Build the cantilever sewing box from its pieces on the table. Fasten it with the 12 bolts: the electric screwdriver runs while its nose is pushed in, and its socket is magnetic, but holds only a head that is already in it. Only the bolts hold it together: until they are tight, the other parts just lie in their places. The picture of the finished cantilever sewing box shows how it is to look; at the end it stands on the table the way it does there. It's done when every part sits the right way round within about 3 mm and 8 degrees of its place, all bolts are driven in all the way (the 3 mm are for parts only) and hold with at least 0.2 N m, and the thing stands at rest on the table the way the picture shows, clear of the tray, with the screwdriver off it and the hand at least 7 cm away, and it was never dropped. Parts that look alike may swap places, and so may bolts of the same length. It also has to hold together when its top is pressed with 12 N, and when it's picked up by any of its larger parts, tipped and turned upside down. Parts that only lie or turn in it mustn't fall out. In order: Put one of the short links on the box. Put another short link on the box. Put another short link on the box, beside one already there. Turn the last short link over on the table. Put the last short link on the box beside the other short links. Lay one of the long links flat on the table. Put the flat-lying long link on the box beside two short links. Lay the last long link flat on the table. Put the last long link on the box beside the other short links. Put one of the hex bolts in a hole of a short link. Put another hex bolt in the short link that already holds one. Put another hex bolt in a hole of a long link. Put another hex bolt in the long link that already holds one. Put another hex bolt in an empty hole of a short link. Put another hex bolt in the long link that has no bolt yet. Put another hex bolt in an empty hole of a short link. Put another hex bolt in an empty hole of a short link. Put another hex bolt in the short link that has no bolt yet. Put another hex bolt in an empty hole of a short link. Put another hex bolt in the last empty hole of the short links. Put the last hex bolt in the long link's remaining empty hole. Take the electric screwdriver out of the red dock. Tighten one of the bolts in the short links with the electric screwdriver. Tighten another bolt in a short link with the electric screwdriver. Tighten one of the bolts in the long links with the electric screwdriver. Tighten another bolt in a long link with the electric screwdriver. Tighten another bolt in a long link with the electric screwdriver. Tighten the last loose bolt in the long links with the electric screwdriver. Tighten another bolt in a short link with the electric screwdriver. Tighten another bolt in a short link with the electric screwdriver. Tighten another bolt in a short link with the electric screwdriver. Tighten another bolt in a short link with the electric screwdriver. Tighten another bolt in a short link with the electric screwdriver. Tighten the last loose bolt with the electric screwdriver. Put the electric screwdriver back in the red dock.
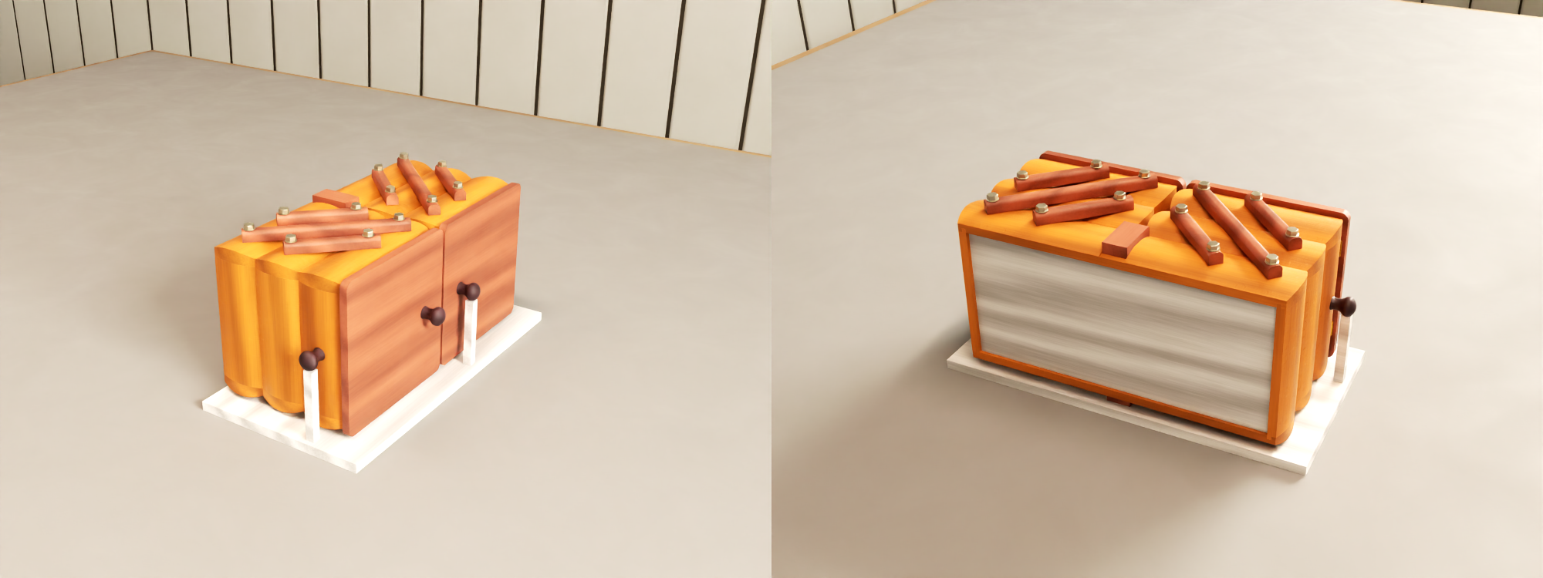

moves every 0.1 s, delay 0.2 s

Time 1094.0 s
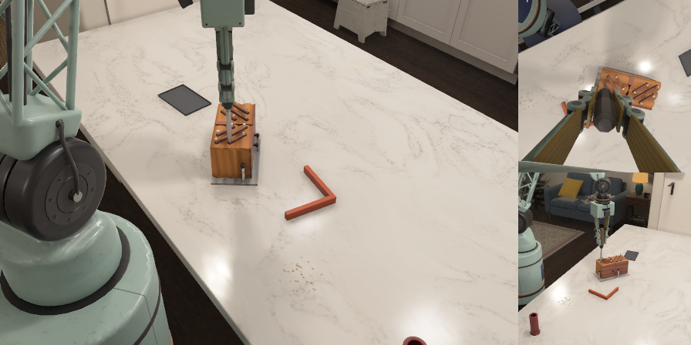C540 R481640489500600502487498599029e451458431

R500502500499474500500
R500502500499484500500
hold
R500501499
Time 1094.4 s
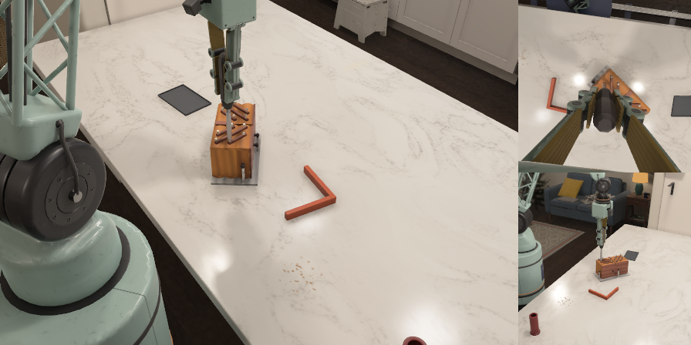C540 R481640490500600502440499580029e451459431

hold
hold
R500502499500500500500
hold
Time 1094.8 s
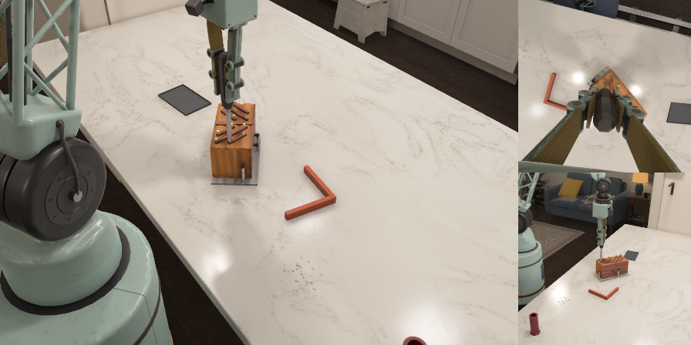C540 R481640490500600501436499577029e451459431

hold
R500501500
hold
hold
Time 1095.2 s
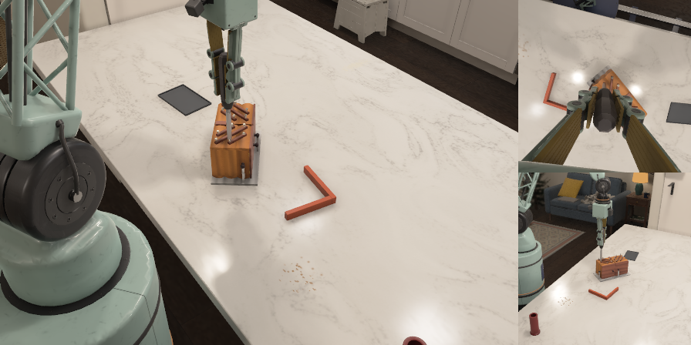C540 R481640489500600502436498577029e451459431

hold
hold
hold
hold
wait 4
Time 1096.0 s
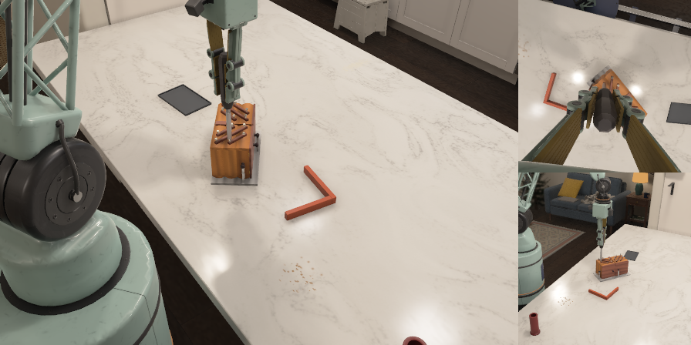C540 R481640489500600502436498577029e451459431

hold
hold
hold
hold
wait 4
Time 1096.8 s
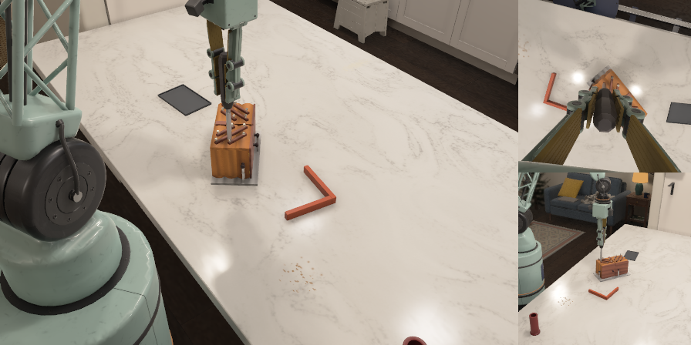C540 R481640489500600502436498577029e451459431

hold
hold
hold
hold
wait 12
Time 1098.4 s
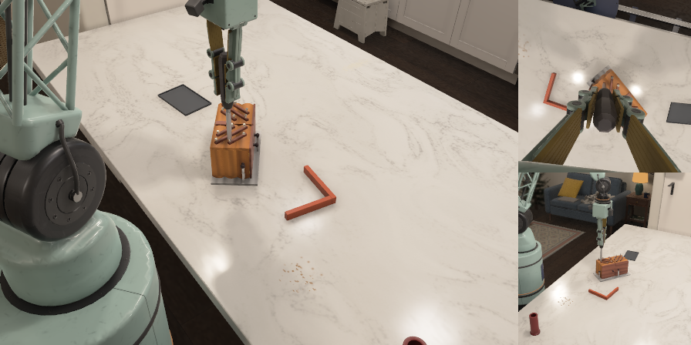C540 R481640489500600502436498577029e451459431

hold
hold
hold
hold
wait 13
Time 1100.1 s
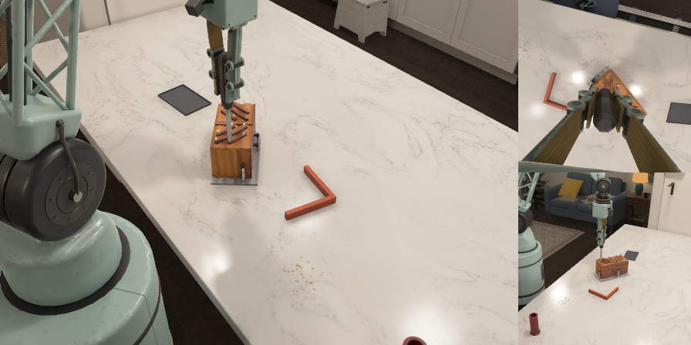C540 R481640489500600502436498577029e451459431

hold
hold
hold
hold
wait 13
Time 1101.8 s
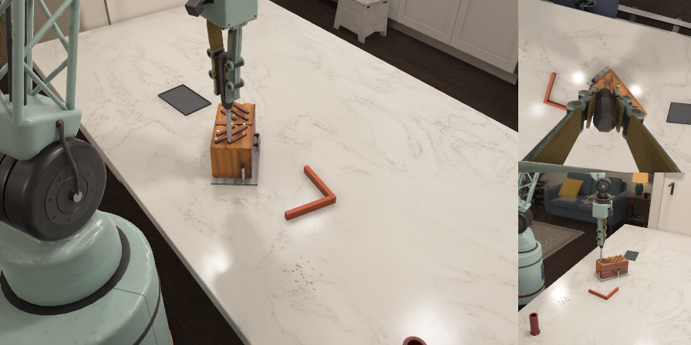C540 R481640489500600502436498577029e451459431

hold
hold
hold
hold
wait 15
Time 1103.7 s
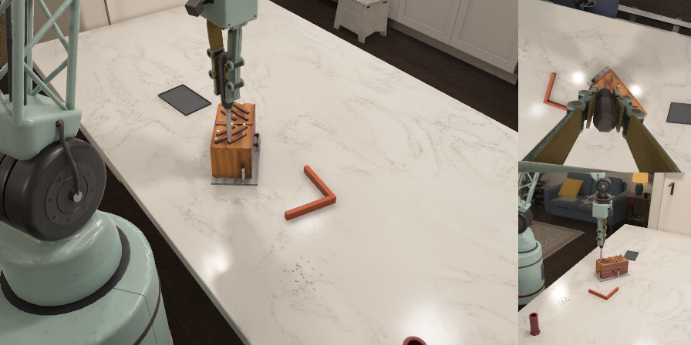C540 R481640489500600502436498577029e451459431

R500501500500502500500
R500500500500508500500
R499500501500516500500
R499501501500527500500
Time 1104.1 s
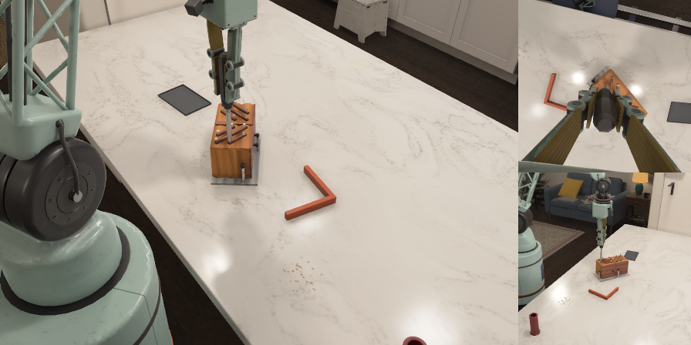C540 R481640489500600502440498580029e451459431

R499501501500536500500
R500501500500540500500
R500502499501541501500
R500501499501541501500
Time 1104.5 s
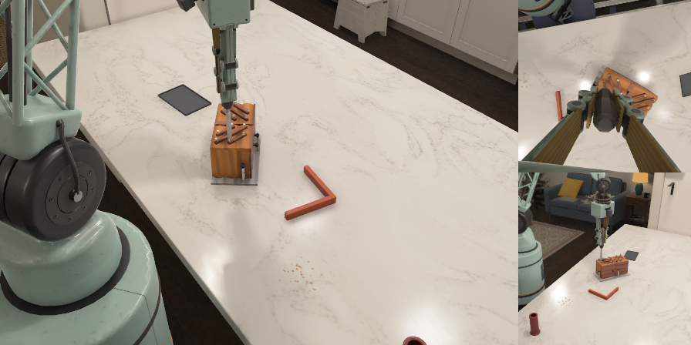C540 R481640490501600501476499597029e451459431

R501499500500541500500
R501500501500540500500
R501500501499538500500
R500500500500530500500
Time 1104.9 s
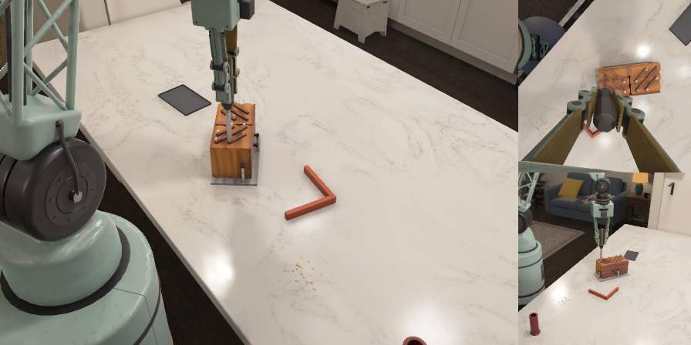C540 R481641489500600502544498590029e451459431

R500500501500521499500
R500500500500510499500
hold
R500500500500500500500
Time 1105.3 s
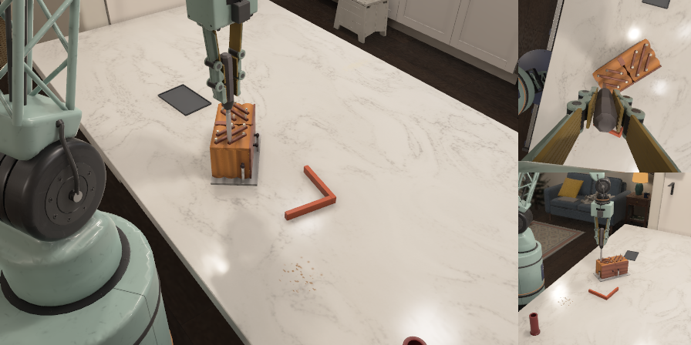C540 R481641490501600501570498571029e451459431

hold
hold
hold
hold
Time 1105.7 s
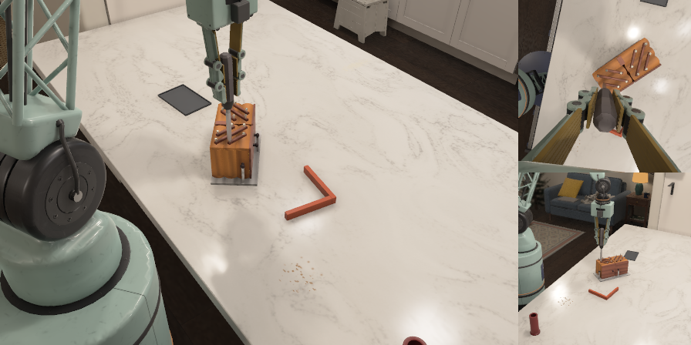C540 R481641490501600501571499571029e451459431

hold
hold
hold
hold
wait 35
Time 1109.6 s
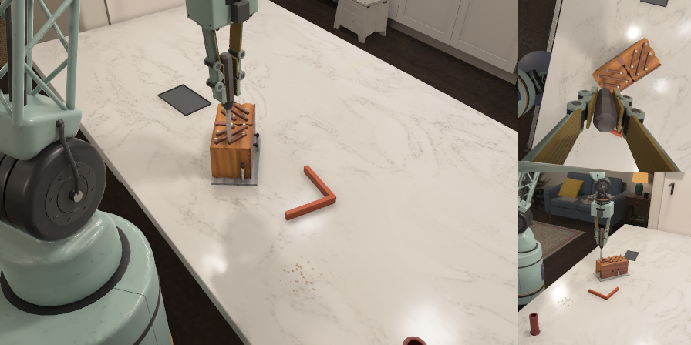C540 R481641490501600501571499571029e451459431

hold
hold
hold
hold
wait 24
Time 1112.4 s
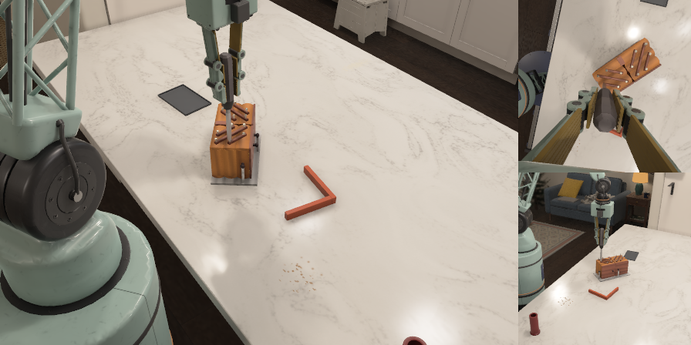C540 R481641490501600501571499571029e451459431

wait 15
R500501500
hold
R500502500
hold
R499503500
R499504500
R500504500
